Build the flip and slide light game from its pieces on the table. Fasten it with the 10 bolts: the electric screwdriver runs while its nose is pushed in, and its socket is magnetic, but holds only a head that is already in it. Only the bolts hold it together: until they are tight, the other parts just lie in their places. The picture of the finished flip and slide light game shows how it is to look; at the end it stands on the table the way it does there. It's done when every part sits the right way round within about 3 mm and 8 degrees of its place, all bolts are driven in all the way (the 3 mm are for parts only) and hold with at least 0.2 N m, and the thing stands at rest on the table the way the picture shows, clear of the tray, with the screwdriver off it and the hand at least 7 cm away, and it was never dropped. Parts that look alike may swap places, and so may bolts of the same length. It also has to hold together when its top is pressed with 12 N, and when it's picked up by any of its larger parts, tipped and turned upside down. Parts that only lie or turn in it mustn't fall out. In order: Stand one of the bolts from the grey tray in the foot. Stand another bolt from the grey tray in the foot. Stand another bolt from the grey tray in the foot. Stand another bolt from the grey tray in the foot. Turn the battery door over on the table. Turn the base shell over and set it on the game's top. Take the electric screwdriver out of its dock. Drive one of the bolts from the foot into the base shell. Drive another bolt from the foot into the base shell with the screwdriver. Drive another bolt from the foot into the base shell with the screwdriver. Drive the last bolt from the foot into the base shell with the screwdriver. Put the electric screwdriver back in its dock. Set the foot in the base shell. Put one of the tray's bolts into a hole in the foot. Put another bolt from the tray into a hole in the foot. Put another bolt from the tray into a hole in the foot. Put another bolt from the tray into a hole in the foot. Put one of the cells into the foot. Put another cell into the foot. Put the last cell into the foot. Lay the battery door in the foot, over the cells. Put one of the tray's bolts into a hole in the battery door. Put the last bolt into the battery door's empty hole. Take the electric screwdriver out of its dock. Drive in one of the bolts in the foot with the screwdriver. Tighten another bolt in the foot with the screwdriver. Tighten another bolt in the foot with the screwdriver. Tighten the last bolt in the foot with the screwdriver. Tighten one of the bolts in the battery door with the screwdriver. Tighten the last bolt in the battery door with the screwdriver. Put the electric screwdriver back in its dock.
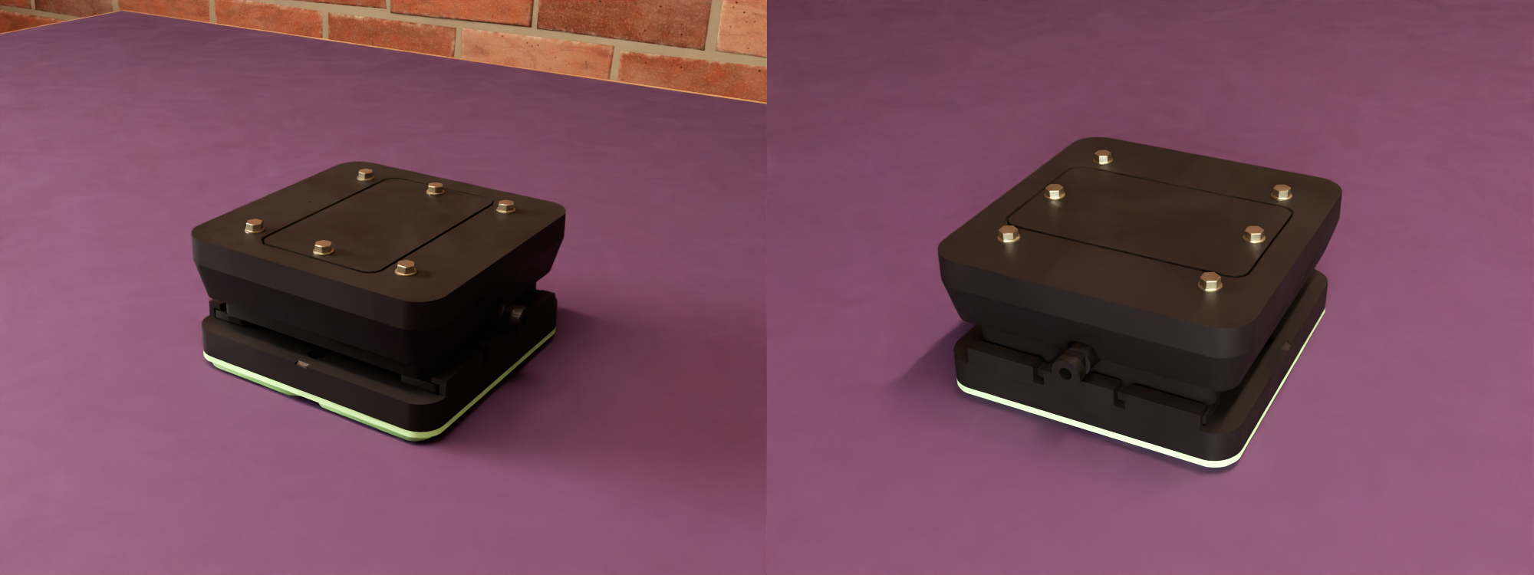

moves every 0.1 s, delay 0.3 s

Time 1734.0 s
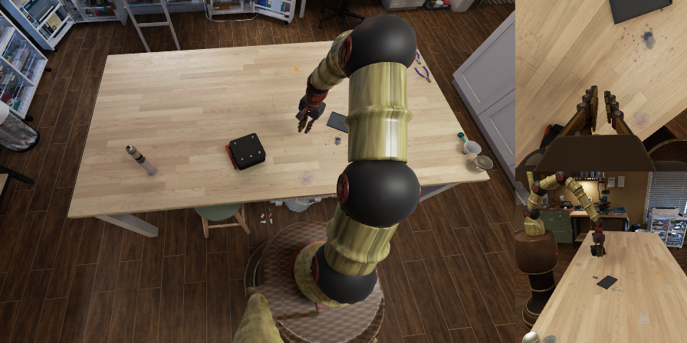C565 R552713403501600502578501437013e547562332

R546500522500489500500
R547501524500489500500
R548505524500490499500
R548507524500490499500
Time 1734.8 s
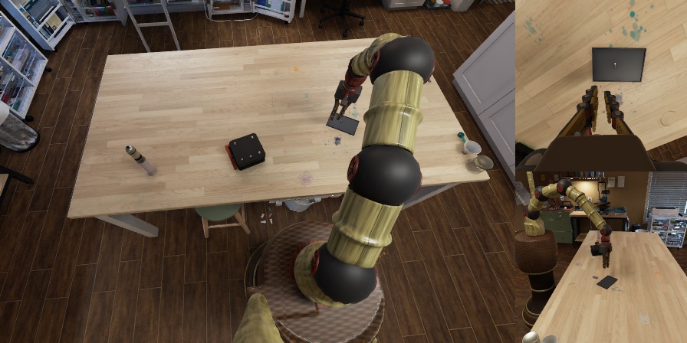C565 R594717424500600499594500465013e571582344

R511529506501497499500
R503517501
R499504499
R498501498
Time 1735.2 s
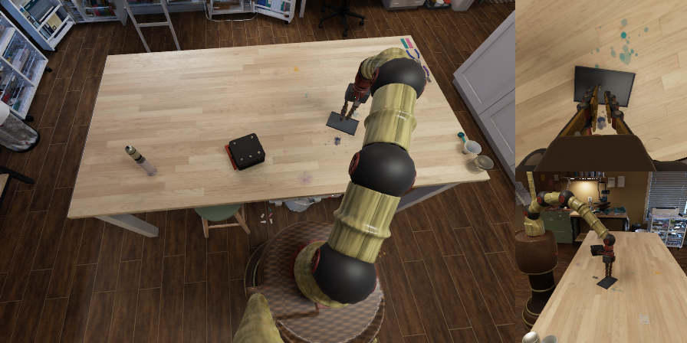C565 R604728429500600498596499473013e576595348

R499501499500500500500
R499503499
hold
R499499498
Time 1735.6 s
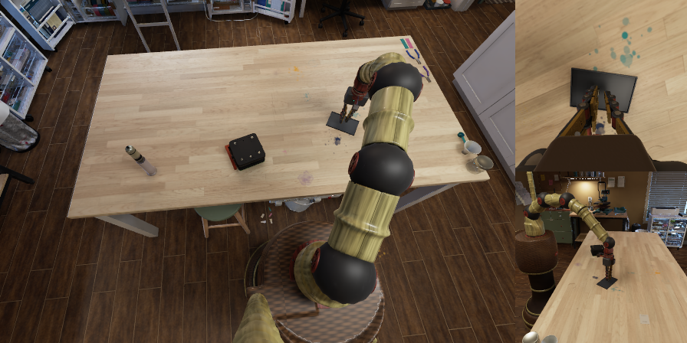C565 R605731429501600499596499474013e577599350

hold
hold
hold
hold
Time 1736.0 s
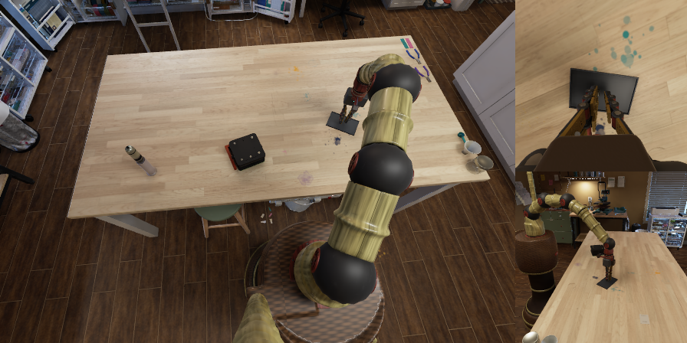C565 R605732429500600499596499474013e577600349

hold
hold
hold
hold
hold
R499498499
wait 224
R498498499
R497500498500501500500
R495501498500502500500
R495501497500503500500
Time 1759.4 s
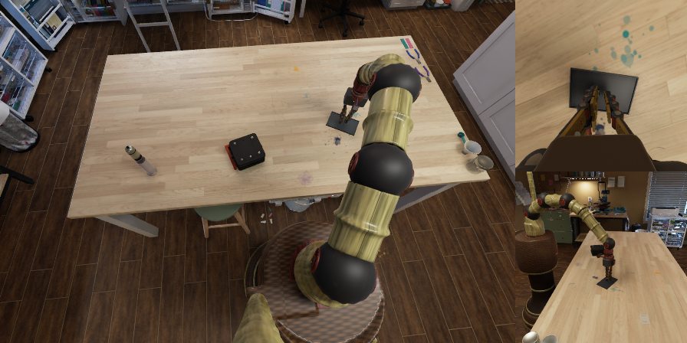C565 R605732429500600499596499474013e577600349

R496501498
R498502499
R499503499
R499503499
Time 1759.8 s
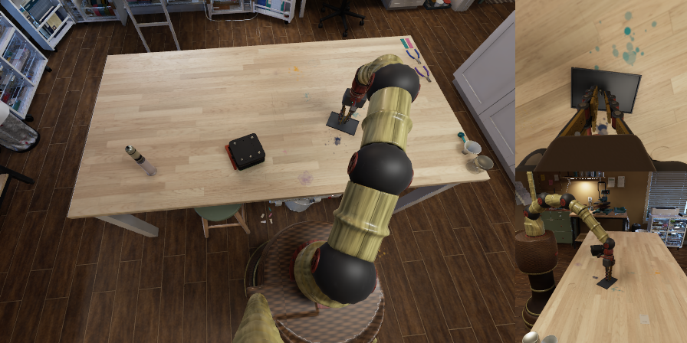C565 R604733429500600499596499471013e577600350

R500502499501501500500
R500501500
R500500500
R499500499
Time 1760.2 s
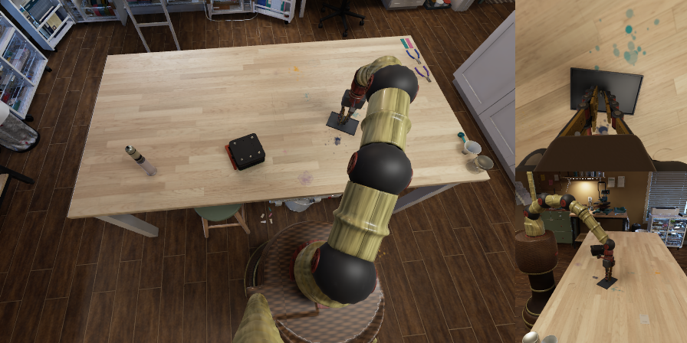C565 R603735429500600499596499471013e577601350

R499501498
R499498499
R499498498
hold
hold
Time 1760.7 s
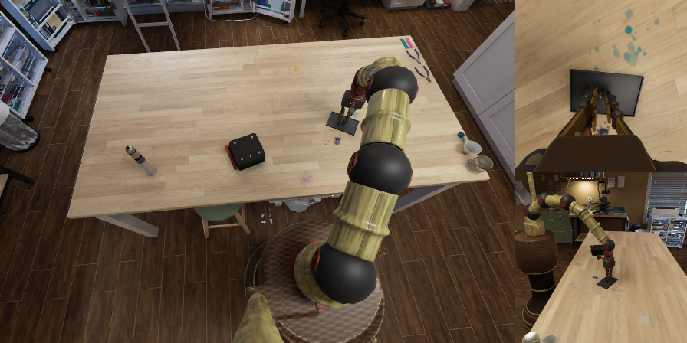C565 R604736429500600500595500470013e577602350

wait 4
R499498498500500500493
hold
hold
hold
R499498499500500499496
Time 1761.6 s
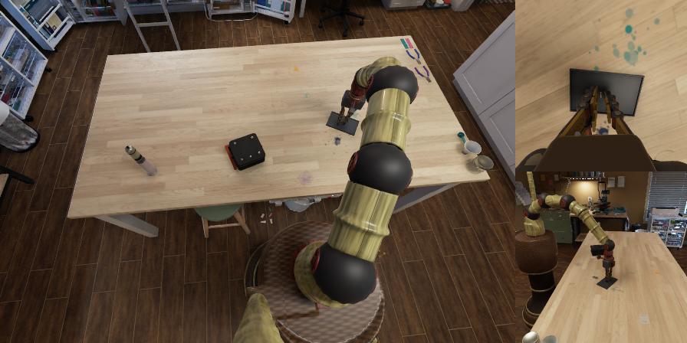C565 R604736429500600499595500470013e577602350

hold
hold
R499498499500500500497
hold
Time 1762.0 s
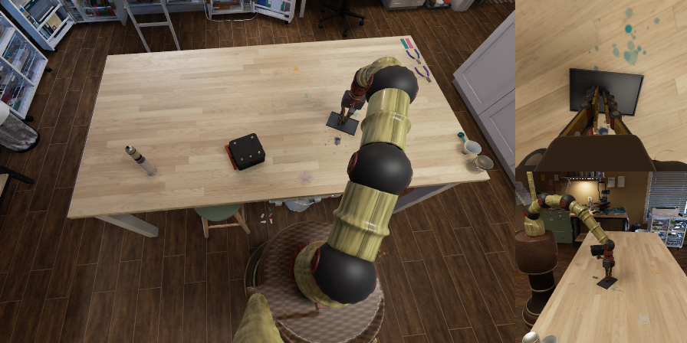C565 R604736429501600499595499470008e577602350

R500498499500500500504
hold
hold
hold
